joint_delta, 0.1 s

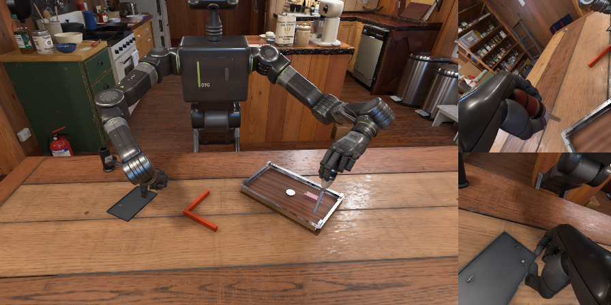R joints 80 26 -91 57 104 -109 -126, 471 -240 33, -7 -22 -97, -95 30 0, 5, tips 17 33 106, 18 61 108, 7 43 74, -10 40 66, -22 39 60. L joints 56 42 -19 70 90 -75 -48, 612 313 198, 22 -30 -93, -57 73 -37, 28, tips 15 -24 124, 24 -66 125, 7 -68 125, -10 -43 56, -22 -41 51. Torso joints 253. Base. Camera 1194 1 658, -84 5 -54, 5 100 0

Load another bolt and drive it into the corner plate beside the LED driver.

R500500500500500500500501t500500500i500500500m500500500r500500499l500499500 L501501500501500499501485t503469489i497515495m500514495r500500500l500500500 B500500500
